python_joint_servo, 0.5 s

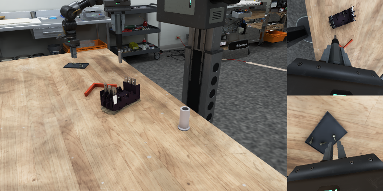R joints 79 61 -106 61 -64 8 -99, 484 -620 59, 0 1 -100, 19 -98 -1, 15. L joints 120 -4 -110 86 -70 31 68, 509 -12 337, 0 0 -100, 92 -39 0, 29. Torso joints 764. Base. Camera 1113 913 540, -56 -70 -44, -78 63 -1
right.servo_j([1.375, 1.066, -1.856, 1.070, -1.124, 0.136, -1.719])
right.gripper.move(0.015)
left.servo_j([2.087, -0.065, -1.920, 1.508, -1.218, 0.538, 1.179])
left.gripper.move(0.029)
torso.move(0.764)
base.move(0.000, 0.000, 0.000)

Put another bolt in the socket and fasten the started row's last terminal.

right.servo_j([1.369, 1.066, -1.856, 1.080, -1.116, 0.122, -1.711])
right.gripper.move(0.012)
left.servo_j([2.089, -0.065, -1.919, 1.509, -1.218, 0.539, 1.179])
left.gripper.move(0.000)
